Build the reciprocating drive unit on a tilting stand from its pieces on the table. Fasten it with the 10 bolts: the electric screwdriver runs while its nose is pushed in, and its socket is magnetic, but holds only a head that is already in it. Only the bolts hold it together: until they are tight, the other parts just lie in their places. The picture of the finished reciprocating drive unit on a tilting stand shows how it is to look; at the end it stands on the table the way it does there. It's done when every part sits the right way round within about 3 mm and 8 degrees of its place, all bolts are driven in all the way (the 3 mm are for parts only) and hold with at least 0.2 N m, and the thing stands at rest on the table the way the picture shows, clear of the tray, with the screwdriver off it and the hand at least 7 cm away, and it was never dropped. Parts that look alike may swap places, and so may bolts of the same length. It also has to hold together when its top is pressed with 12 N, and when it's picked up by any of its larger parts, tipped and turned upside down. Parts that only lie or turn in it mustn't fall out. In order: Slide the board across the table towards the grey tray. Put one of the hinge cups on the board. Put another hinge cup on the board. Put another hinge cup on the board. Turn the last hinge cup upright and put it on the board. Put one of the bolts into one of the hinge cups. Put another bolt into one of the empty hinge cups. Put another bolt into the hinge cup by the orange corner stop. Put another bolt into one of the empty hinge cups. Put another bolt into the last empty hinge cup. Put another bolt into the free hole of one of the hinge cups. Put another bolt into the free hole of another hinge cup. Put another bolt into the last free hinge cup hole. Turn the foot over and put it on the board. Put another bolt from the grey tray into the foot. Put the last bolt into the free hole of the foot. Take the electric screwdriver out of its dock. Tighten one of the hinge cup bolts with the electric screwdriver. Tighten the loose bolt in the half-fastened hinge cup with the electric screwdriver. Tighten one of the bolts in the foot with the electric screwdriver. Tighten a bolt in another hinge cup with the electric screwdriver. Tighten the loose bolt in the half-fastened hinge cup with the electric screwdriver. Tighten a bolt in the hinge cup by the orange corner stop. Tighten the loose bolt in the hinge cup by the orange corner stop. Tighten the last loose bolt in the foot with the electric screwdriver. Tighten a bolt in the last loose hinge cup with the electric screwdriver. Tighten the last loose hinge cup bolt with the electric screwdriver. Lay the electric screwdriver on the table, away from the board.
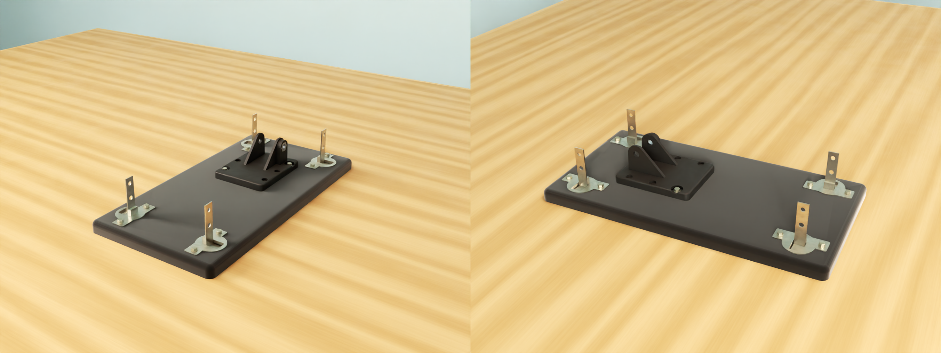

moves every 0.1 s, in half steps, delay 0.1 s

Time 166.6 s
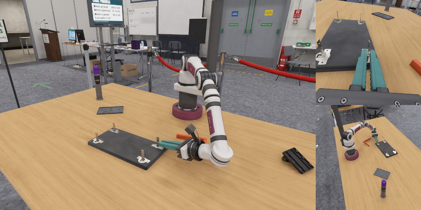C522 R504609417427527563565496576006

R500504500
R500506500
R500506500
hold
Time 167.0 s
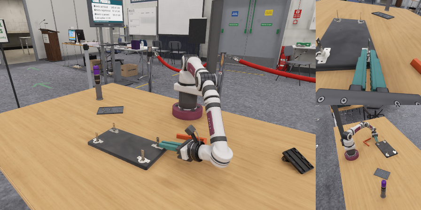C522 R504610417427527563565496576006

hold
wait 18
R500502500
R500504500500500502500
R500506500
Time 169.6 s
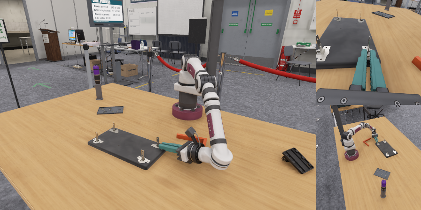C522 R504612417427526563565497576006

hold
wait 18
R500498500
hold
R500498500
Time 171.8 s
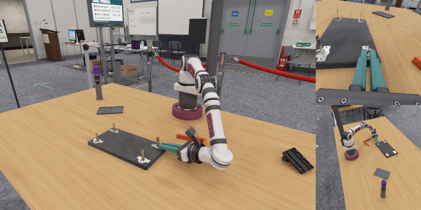C522 R504612417427526563565497576006

R500500502
R500502502500500498500
hold
R500504500
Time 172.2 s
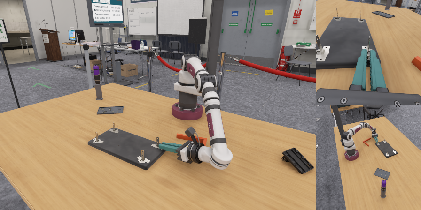C522 R504612417427527563565496576006

hold
hold
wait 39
R500502500500500500500
hold
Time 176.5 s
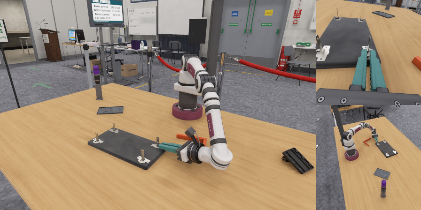C522 R504612417427526563565496576006

hold
hold
hold
hold
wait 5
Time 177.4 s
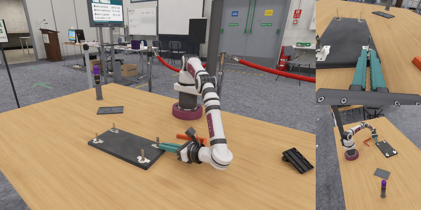C522 R504612417427526563565496576006

hold
hold
hold
hold
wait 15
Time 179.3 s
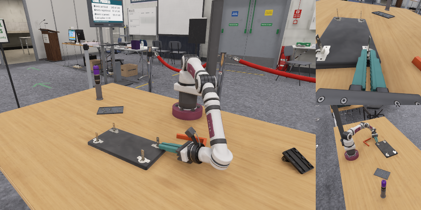C522 R504612417427526563565496576006

hold
hold
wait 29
R500502500500500500515
R500502500500500500505
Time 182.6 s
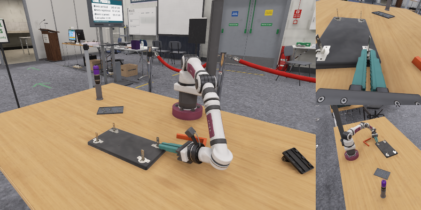C522 R504612417427526563565496576006

hold
hold
hold
R500488502
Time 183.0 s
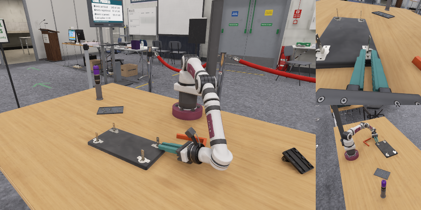C522 R504612418427526563565496576011

R498468502
R488450510498504500500
R474438525494508501505
R460442541487514504500
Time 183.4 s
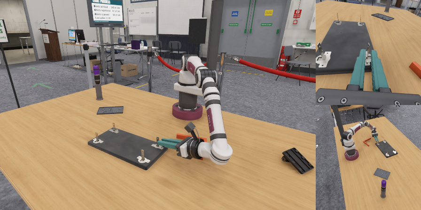C522 R502606418427527563565497576011

R444454550483522506500
R442470554479528507497
R448482551476528509500
R453490548476528509500
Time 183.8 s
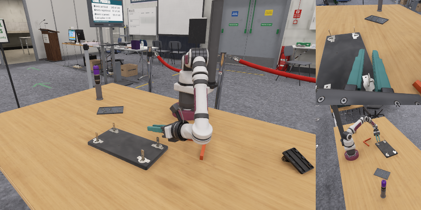C522 R492596428436533569575508565016

R455494548476530509500
R455498548476530509500
R457500546476528509500
R459500545476528509500
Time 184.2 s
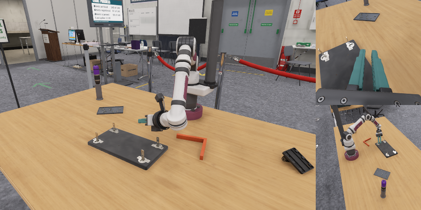C522 R481595438449542575586523545013

R457500546475528506500
R457502548475528506500
R457504548476528509500
R459506547476528509500
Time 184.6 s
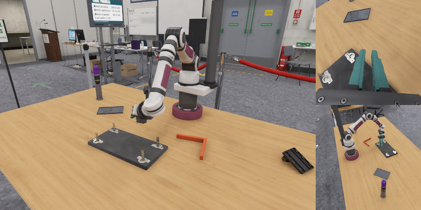C522 R472595448462554575592534521013

R461504547476528509500
R459502547475526508500
R457502546475526506500
R459502548477528507500
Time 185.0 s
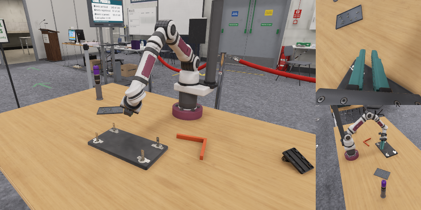C522 R463596458474566571591541495013

R460502551476528509500
R460502549476526509500
R461502547476526509500
R461502545476528509500
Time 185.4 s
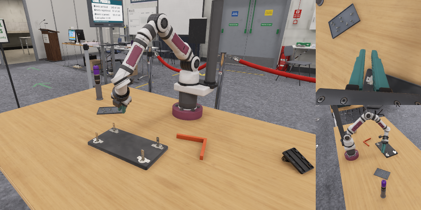C522 R454596469484577562585542469013

R461502545476528509500
R461502547476526509500
R462502549476526509500
R464502549476526509500
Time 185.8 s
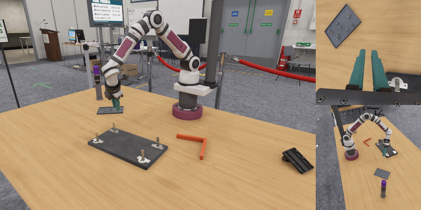C522 R445597479491586550574539445013

R466502550476526509500
R464502549476528509500
R460502549476528509500
R462504549477526507500
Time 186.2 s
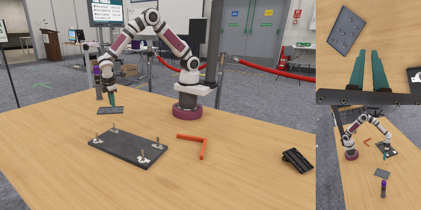C522 R437597490495594534558531424013

R464504549476526509500
R464506551476528509500
R462508551476528509500
R459516559476526509500
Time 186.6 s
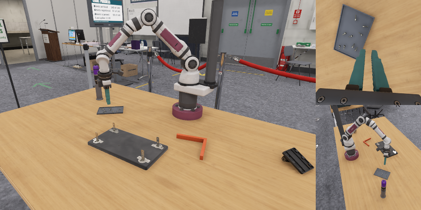C522 R429598501495598518539518410013

R458528567479524507500
R460540565483520508500
R468550554489514506500
R479554535493508503500
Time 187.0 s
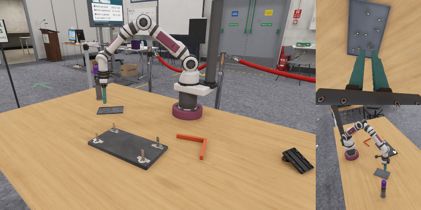C522 R420604514492600503521504402013

R490550515498504502500
R495534503
hold
R500502498
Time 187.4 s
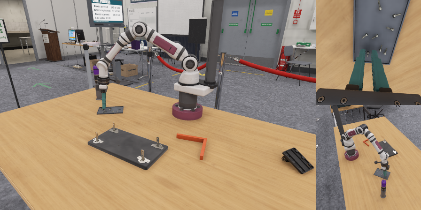C522 R417613519491600500517501401013

hold
hold
hold
hold
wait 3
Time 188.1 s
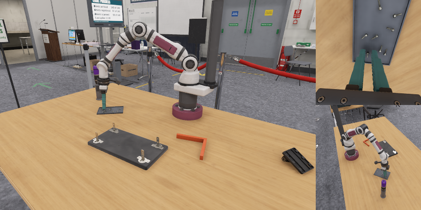C522 R417614519491600500517502401013

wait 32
R500502500
R502506502
R504510503
R502510502
R500510500500500500487
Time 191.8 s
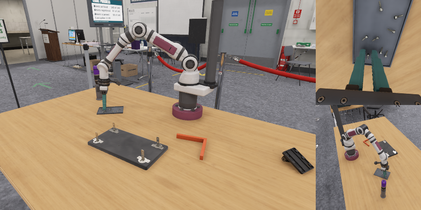C522 R418615519491600500517502401013

R500506500
hold
hold
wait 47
R500496500
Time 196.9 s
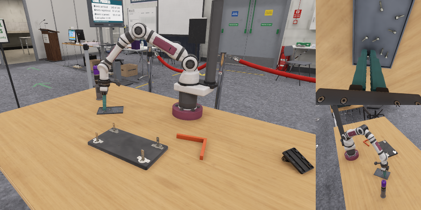C522 R418616520491600500517502401006

R502480498
R503458494502498498500
R501436490507492497500
R500426484511486494500
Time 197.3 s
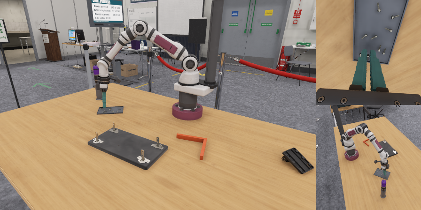C522 R418610519491600501518503402006

R502430472518480490500
R505440464522476487500
R508454461524474485500
R510464457524474485500
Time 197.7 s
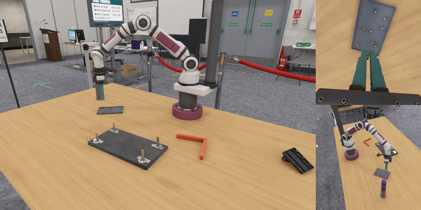C522 R419596512497599514534514407006

R511472453524474487500
R511476453522474487500
R513480451522474487500
R513482449524472487500
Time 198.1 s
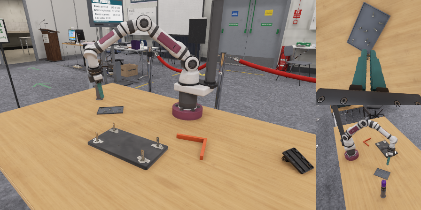C522 R421590502502595531553525419006

R513486451524472487500
R515490452522474485500
R517492454522474485500
R519494454524474487500
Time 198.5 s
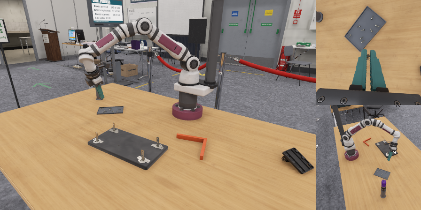C522 R425587491503588548571532437006

R521494455524474489500
R523494455522474487500
R521494453522474487500
R521496451522474487500
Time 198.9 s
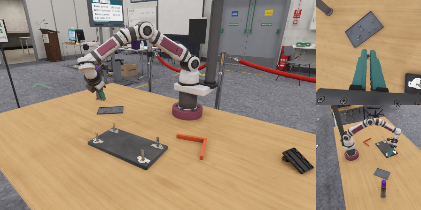C522 R430586481499578563584534459006

R521498453524474487500
R523500455524474487500
R524502457522474487500
R526504457522474487500
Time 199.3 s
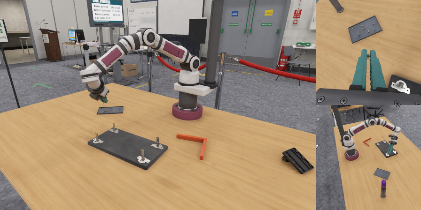C522 R435586471492566575593531482006

R526506457524474487500
R528508458524474487500
R530512460522474487500
R528514462522474487500
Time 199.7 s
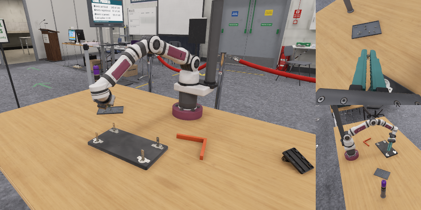C522 R441587462482553583597523506006

R528520462522474487500
R530526464522474487500
R531538466524474487500
R529550468522476489500
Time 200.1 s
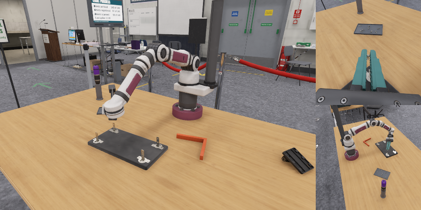C522 R448592454470541586595510529006

R522562475518480490500
R515566482511486494500
R508558489505492497500
R501542494
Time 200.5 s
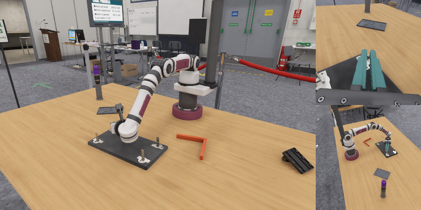C522 R452605449461532586591501541006

R498520498
hold
hold
hold
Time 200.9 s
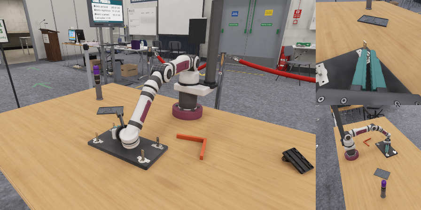C522 R452609449460532586591500542006

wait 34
R500502500
R500504500
R500504500
R500504500
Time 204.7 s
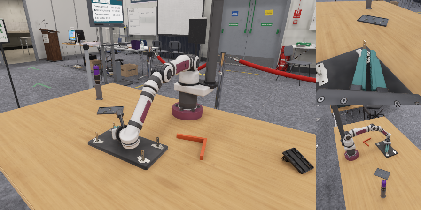C522 R452610449460532586591501542006

R500506500
R500506500
R500504500
hold
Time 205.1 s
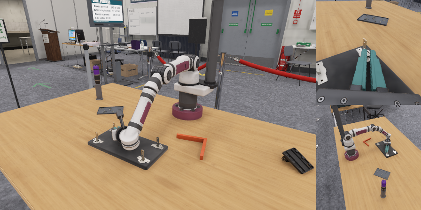C522 R452611449460532586591500542006

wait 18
R500502500
hold
R500504500
R500506500
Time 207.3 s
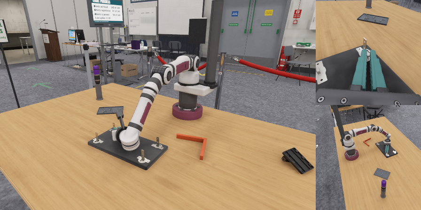C522 R452611449460532586591501542006

R500506500
R500504500
hold
R500502500
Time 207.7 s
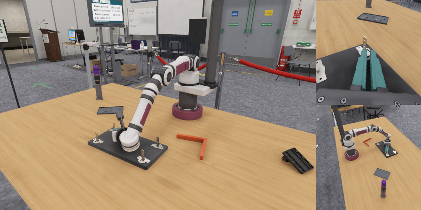C522 R452612449460532586591501542006

hold
hold
hold
hold
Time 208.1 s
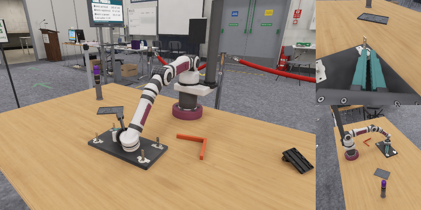C522 R452612449460532586591501542006

hold
hold
hold
hold
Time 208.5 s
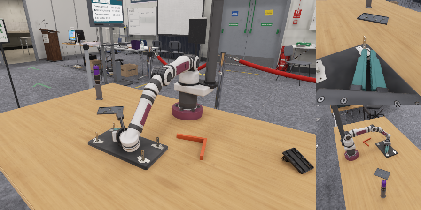C522 R452612449460532586591501542006

hold
hold
hold
hold
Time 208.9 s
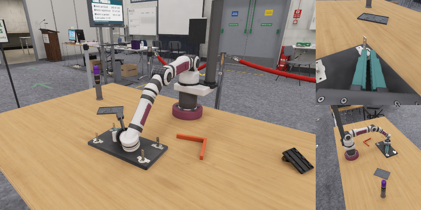C522 R452612449460532586591501542006

hold
hold
hold
hold
